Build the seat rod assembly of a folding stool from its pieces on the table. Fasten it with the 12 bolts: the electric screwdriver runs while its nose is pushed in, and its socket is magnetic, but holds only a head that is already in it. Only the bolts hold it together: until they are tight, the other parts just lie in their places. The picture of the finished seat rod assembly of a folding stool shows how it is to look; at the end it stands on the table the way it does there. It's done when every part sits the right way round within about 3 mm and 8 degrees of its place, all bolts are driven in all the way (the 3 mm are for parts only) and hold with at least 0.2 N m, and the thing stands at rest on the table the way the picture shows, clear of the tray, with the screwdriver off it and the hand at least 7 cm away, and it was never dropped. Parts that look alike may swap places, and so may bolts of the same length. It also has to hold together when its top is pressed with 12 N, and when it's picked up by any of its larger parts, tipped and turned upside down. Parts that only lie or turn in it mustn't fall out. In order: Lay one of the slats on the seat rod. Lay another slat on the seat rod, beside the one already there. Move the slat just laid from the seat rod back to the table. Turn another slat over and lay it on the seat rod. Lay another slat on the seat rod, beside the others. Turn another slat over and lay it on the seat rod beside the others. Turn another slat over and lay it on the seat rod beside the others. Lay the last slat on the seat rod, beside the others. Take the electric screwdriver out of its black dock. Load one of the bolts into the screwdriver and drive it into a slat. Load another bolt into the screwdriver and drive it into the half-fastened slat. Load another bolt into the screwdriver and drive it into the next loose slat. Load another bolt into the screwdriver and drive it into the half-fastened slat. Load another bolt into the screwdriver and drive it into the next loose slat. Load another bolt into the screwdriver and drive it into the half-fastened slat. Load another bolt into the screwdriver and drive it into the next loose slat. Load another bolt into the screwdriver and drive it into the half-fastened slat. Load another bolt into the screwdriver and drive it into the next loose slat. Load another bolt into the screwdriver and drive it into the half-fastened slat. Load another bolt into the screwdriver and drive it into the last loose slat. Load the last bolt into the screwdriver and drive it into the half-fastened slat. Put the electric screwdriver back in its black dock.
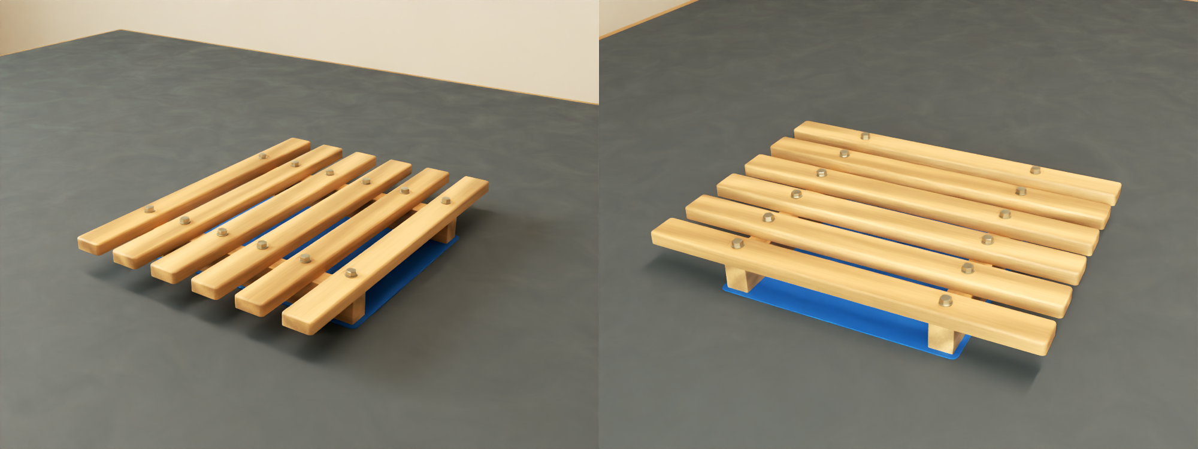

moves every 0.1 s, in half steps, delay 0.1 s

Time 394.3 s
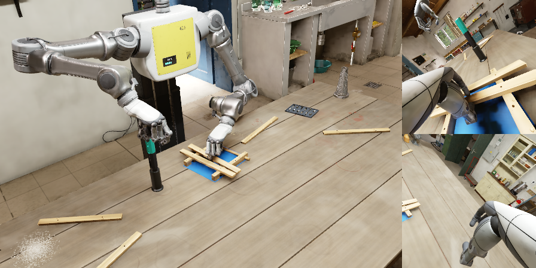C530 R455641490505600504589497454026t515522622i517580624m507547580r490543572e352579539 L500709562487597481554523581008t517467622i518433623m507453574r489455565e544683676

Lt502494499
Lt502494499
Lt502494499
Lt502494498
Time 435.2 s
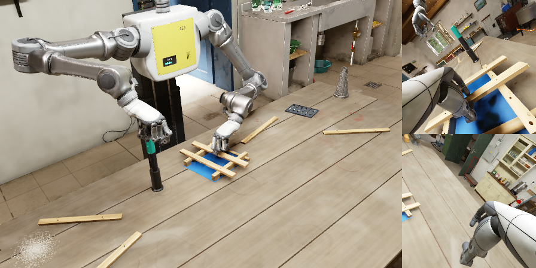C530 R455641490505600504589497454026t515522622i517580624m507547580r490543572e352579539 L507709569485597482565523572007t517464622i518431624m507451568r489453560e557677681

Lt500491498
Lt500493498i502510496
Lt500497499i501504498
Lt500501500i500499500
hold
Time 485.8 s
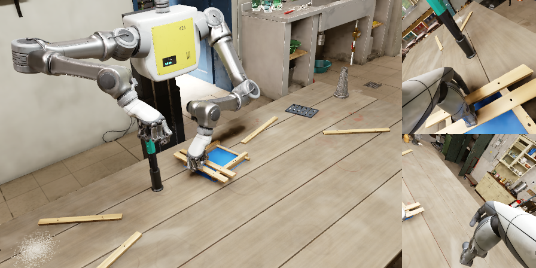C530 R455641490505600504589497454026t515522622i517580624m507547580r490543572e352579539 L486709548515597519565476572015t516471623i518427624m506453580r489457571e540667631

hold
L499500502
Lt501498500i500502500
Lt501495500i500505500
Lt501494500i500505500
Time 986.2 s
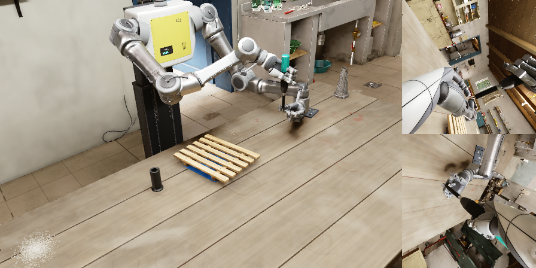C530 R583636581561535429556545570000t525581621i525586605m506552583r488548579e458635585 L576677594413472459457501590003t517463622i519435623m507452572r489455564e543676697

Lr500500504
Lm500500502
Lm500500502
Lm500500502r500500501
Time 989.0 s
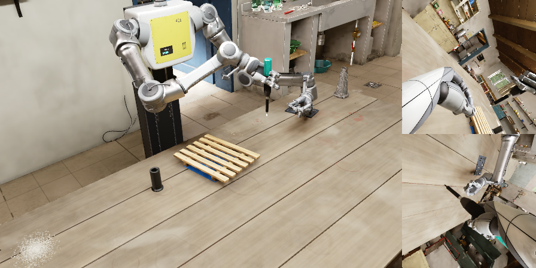C530 R563637575562535430555544571000t525581621i525586605m506552583r488548579e441639577 L588683611410501456456499590000t519455620i520443620m507453576r489456568e551674709

R420514480502498501500 L514508556519498470500m500501504
R420514480502498501500 L514508556519498470500
R420514477502496501500 L510506554518498469500m500500502r500500501
R420516477 L509506553518498469500
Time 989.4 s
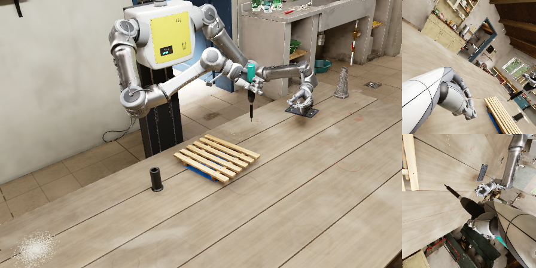C530 R546641570564535432553544572000t525581621i525586605m506552583r488548579e424642572 L593686624415528456453496588000t518460622i519439623m507454580r489456571e553675722

R421516478502498501500 L509506553519498467500e503496543
R420514480 L510506554519500467500
R419514479500498500500 L512506555519500470500
R419514479 L512506555519498470500
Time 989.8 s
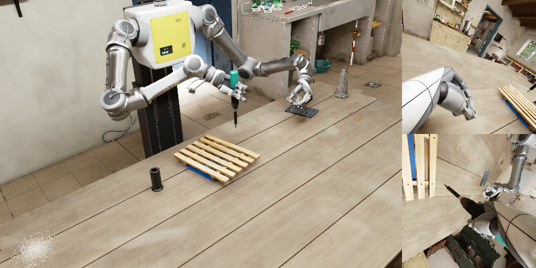C530 R529644566565535433552544573000t525581621i525586605m506552583r488548579e405643570 L596689636425554461451496587000t518460622i519438624m507454580r489456572e553674733

R420514480502498501500e412490503 L513506554518498469500
R419514481502496501500 L511508553518498469500
R420512480 L509510553521498468500
R420512480502498501500 L509510553521498468500
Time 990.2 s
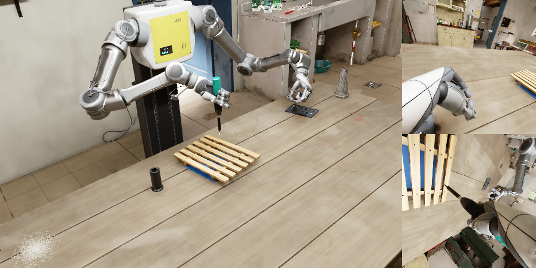C530 R512648561567535434550544575000t525581621i525586605m506552583r488548579e385641571 L601692648442575469448495585000t518460622i519438624m507454580r489456572e553673744

R422514481502498501500 L511512553518498469500
R422516481501498503500 L511512553518498469500
R422514481499498502500 L511512553521498468500
R422516481500498500500 L511512553521498468500
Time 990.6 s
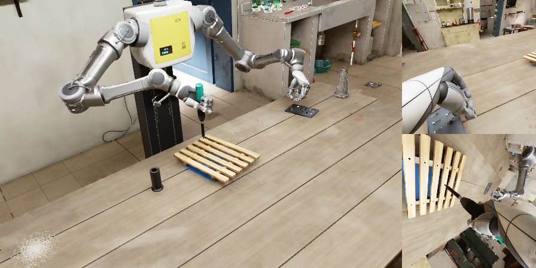C530 R497651558568536435549544575000t525581621i525586605m506552583r488548579e365634574 L604694659459589478445496584000t518460622i519438624m507454580r489456572e552671754

R424518482502496501500e427452524 L511512553518498469500
R434522484 L511514553518498469500
R451532487 L510518551519498470500e478504526
R470538490 L511526545517498473500
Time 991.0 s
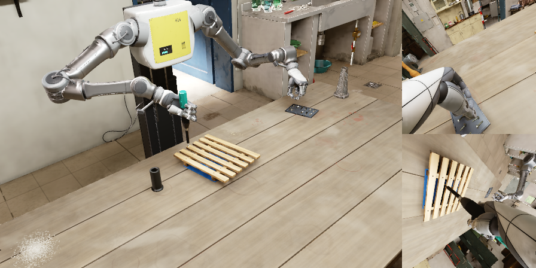C530 R480656553569535437547545576000t525581621i525586605m506551583r488548579e349624580 L609697673485599493443497582000t518460622i519438624m507454580r489456572e548670763

R486538496 L509538534514500478500
R496534500 L504544524510500485500
R498528503 L501540513
R498518503 L500528504
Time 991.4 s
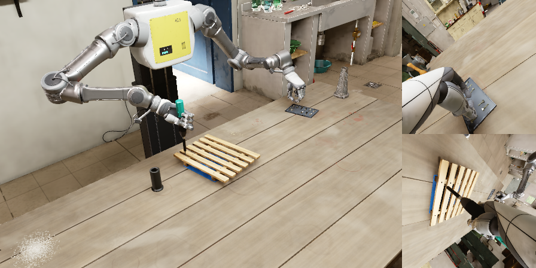C530 R478665552569535437547545576000t525581621i525586605m506551583r488548579e346626582 L611705679499600502442498581000t518460622i519438624m507454580r489456572e543672767

L499512502
hold
hold
hold
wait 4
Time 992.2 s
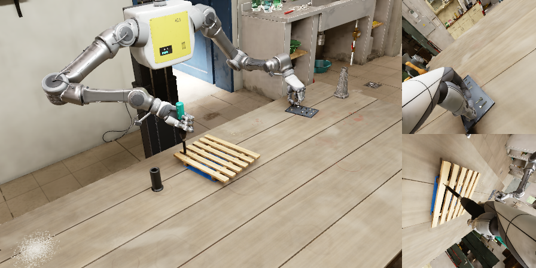C530 R478667552569536437547545576000t525581621i525586605m506551583r488548579e346627583 L611708680499600502442498581000t518460622i519438624m507454580r489456572e541673767

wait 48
R499498502
R499502502
R500504500
R500504500m500499495
R499502502
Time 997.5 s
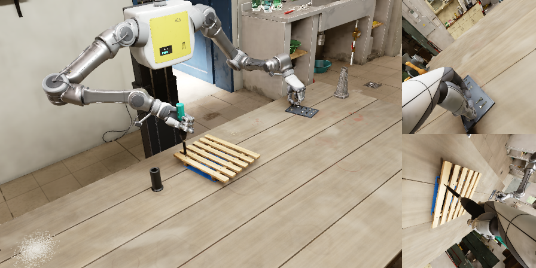C530 R478668551569536437547545576000t525581621i525586605m506551583r488548579e347628583 L611708680499600502442498581000t518460622i519438624m507454580r489456572e541673767

R499502502
hold
R501500503
hold
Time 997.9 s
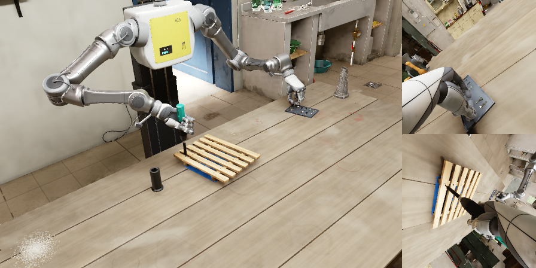C530 R478669551569535437547545576000t525581621i525586605m506551583r488548579e347628583 L611708680499600502442498581000t518460622i519438624m507454580r489456572e541673767

R498500503
R498500503
Rr500500496
R498498503
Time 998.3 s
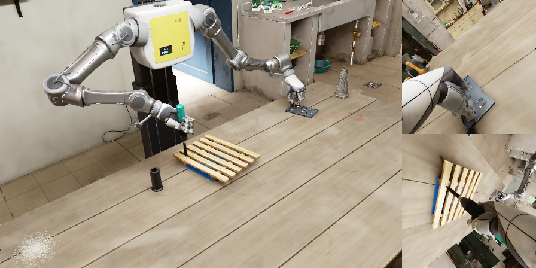C530 R478669552569536437547545576000t525581621i525586605m506551583r488548578e347629583 L611708680499600502442498581000t518460622i519438624m507454580r489456572e541673767

R497498505
R497500505
R495500504
hold
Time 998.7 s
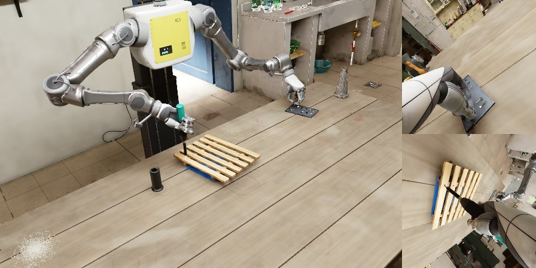C530 R478669552569536437547545576000t525581621i525586605m506551582r488547578e347629583 L611708680499600502442498581000t518460622i519438624m507454580r489456572e541673767

hold
R498500503r500500496
hold
R499500502
R501500498
R501502498
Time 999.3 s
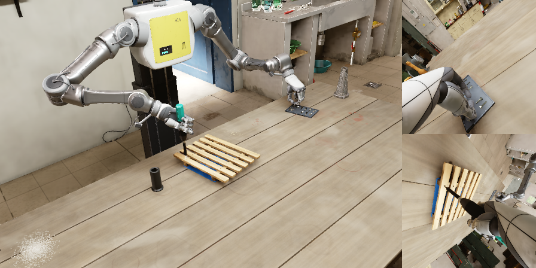C530 R477669552569536437547545576000t525581621i525586605m506551582r488547578e347629583 L611708680499600502442498581000t518460622i519438624m507454580r489456572e541673767

hold
R499500502
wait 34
R499498502
R499496502
R499494502
R501492503
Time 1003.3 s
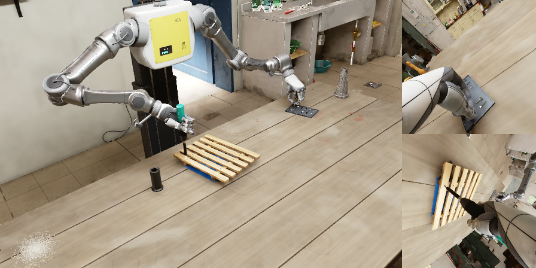C530 R478669552569536437546545577000t525581621i525586605m506551582r488547578e347628583 L611708680499600502442498581000t518460622i519438624m507454580r489456572e541673767

hold
hold
hold
R502496501
R500498500
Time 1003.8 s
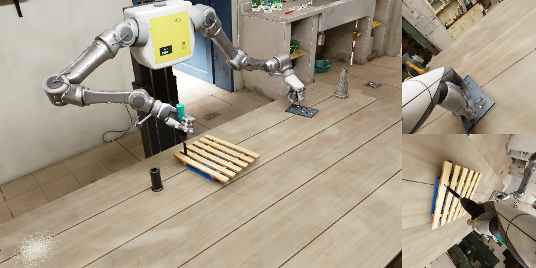C530 R478669552569536437547545576000t525581621i525586605m506551582r488547578e347629583 L611708680499600502442498581000t518460622i519438624m507454580r489456572e541673767

R499500502
R498500503
R498500503
hold
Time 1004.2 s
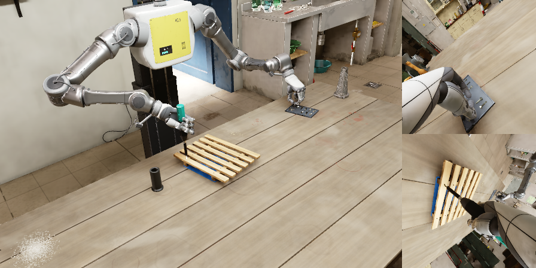C530 R478669552569536437547545576000t525581621i525586605m506551582r488547578e347629583 L611708680499600502442498581000t518460622i519438624m507454580r489456572e541673767

R496500502
hold
R496500502
R496500502
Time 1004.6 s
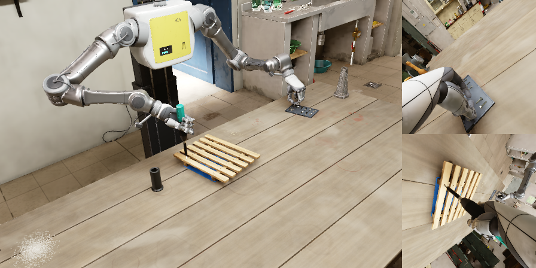C530 R478669552569536437547545576000t525581621i525586605m506551582r488547578e347629583 L611708680499600502442498581000t518460622i519438624m507454580r489456572e541673767

R495500504
hold
R498498503
hold
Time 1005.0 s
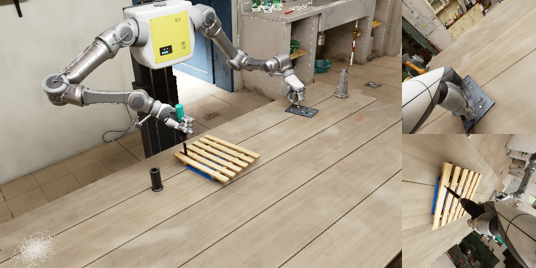C530 R477669552569536437547544576000t525581621i525586605m506551582r488547578e346628583 L611708680499600502442498581000t518460622i519438624m507454580r489456572e541673767

R499500502
R502500501
hold
R502496501
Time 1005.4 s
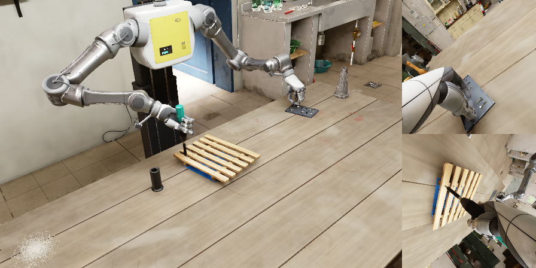C530 R477670552569536437547545576000t525581621i525586605m506551582r488547578e347629584 L611708680499600502442498581000t518460622i519438624m507454580r489456572e541673767

hold
hold
hold
hold
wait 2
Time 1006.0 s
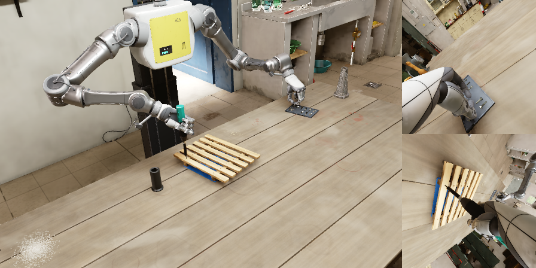C530 R478670552569536437547545576000t525581621i525586605m506551582r488547578e347629583 L611708680499600502442498581000t518460622i519438624m507454580r489456572e541673767

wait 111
R496500502
R496502502
R496504502500500500500
R494504501
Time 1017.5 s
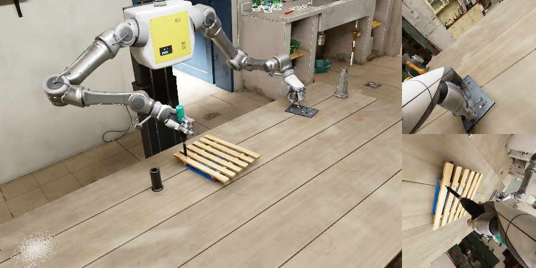C530 R477670552569535437547545576000t525581621i525586605m506551582r488547578e347629584 L611708680499600502442498581000t518460622i519438624m507454580r489456572e541673767

R496504500
R499504502
R501506503
R499506502
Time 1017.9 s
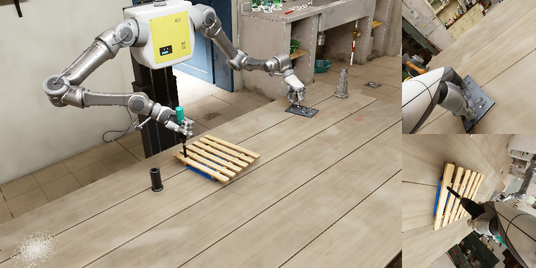C530 R477672552569535437547545576000t525581621i525586605m506551582r488547578e347630584 L611708680499600502442498581000t518460622i519438624m507454580r489456572e541673767

R500506500
R500508500
R500506500
hold
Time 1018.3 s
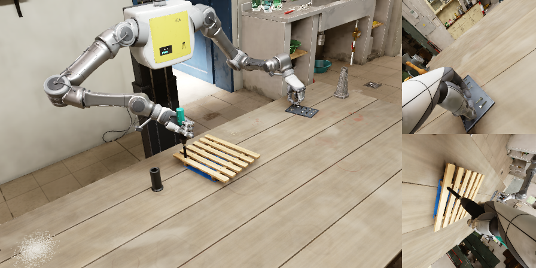C530 R477673552569536437547544577000t525581621i525586605m506551582r488547578e347630584 L611708680499600502442498581000t518460622i519438624m507454580r489456572e541673767

R499504502
hold
R497504501
hold
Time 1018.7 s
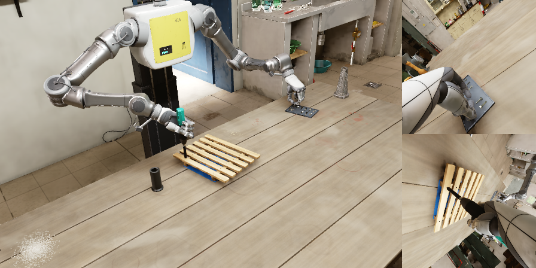C530 R477673552569536437546544577000t525581621i525586605m506551582r488547578e347630584 L611708680499600502442498581000t518460622i519438624m507454580r489456572e541673767

R499504502
R499506502
hold
Rm500499495
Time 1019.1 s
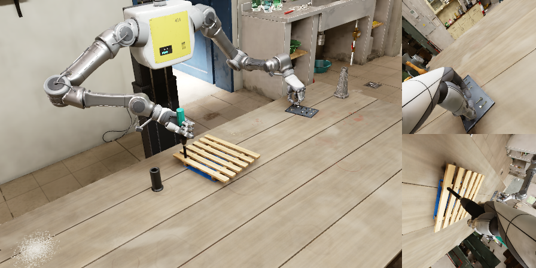C530 R477673552569536437546544577000t525581621i525586605m506551582r488547578e347630584 L611708680499600502442498581000t518460622i519438624m507454580r489456572e541673767

hold
hold
R499506502
hold
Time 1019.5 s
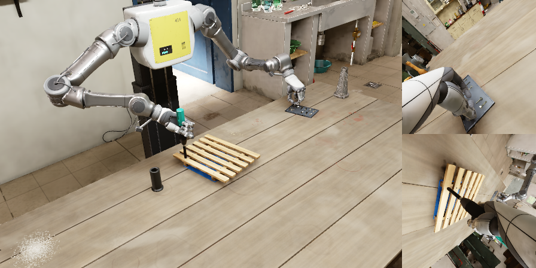C530 R477674552569536437546544577000t525581621i525586605m506550582r488547578e347630584 L611708680499600502442498581000t518460622i519438624m507454580r489456572e541673767

hold
R500504500
hold
R497506501
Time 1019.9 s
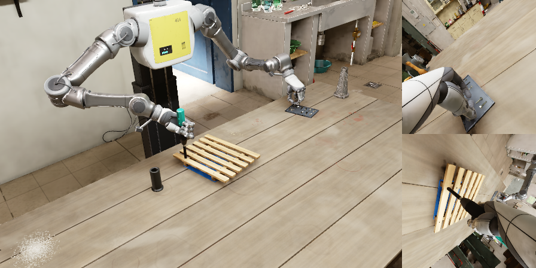C530 R478674552569536437546544577000t525581621i525586605m506550582r488547578e348630584 L611708680499600502442498581000t518460622i519438624m507454580r489456572e541673767

hold
R497506501
hold
hold
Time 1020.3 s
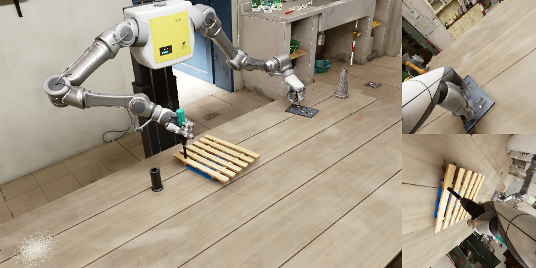C530 R477674552569536437546544577000t525581621i525586605m506550582r488547578e347630584 L611708680499600502442498581000t518460622i519438624m507454580r489456572e541673767

R497506501
hold
hold
R499506502
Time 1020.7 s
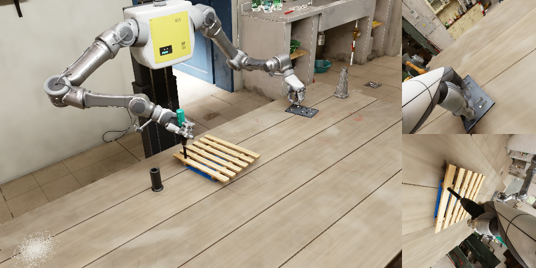C530 R477674552569537437546544577000t525581621i525586605m506550582r488547578e347630584 L611708680499600502442498581000t518460622i519438624m507454580r489456572e541673767

hold
hold
R497506501
hold
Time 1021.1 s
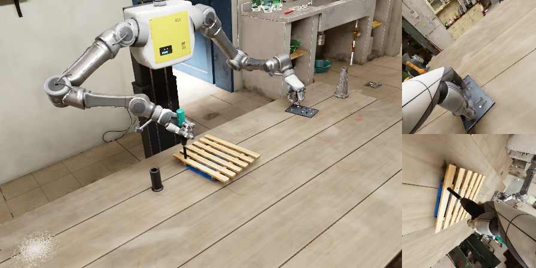C530 R477674552569537437546544577000t525581621i525586605m506550582r488547578e348631584 L611708680499600502442498581000t518460622i519438624m507454580r489456572e541673767

hold
R499508502
hold
L497500501
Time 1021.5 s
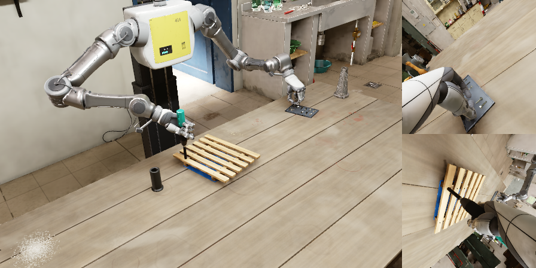C530 R478675552569536437546544577000t525581621i525586605m506550582r488547578e348631584 L611708680499600502442498581000t518460622i519438624m507454580r489456572e541673767

L493510496500496500500
L488520492500492500500
L488524492
L492522495500496500500
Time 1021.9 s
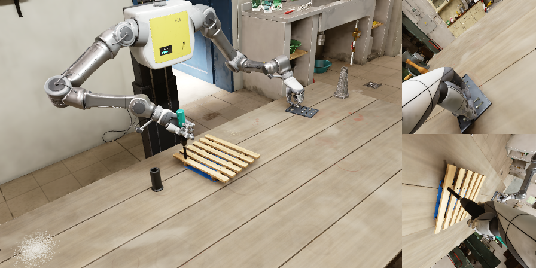C530 R478675552569537437546544577000t525581621i525586605m506550582r488547578e348631584 L609711679499600502439498579000t518460622i519438624m507454580r489456572e539675765

L497516498
L498512499
R497504501i500493498m500499495r500499495 L498508499
L497506501
